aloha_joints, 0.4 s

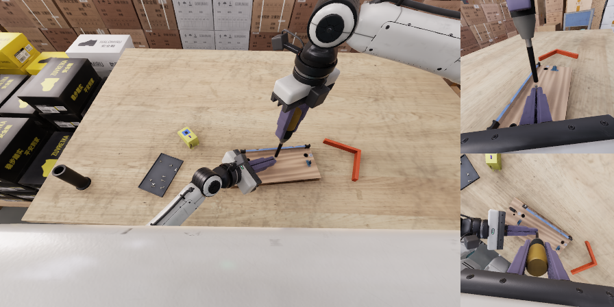R joints 87 37 -85 104 88 -94 35, 446 -146 210, 0 -1 -100, 53 -85 0, 34. L joints 4 6 -41 95 35 -34 150, 439 -135 47, 48 -77 -43, -85 -53 0, 2. Torso joints 399. Base. Camera 138 1 592, 52 1 -86, 1 -100 0
[0.078, 0.105, -0.719, 1.659, 0.609, -0.593, 2.610, 0.02, 1.518, 0.647, -1.487, 1.817, 1.538, -1.636, 0.607, 0.26, 0.399, 0.000, 0.000, 0.000]

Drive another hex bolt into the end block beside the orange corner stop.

[0.074, 0.105, -0.718, 1.665, 0.605, -0.595, 2.612, 0.02, 1.497, 0.647, -1.497, 1.817, 1.516, -1.618, 0.606, 0.19, 0.399, 0.000, 0.000, 0.000]
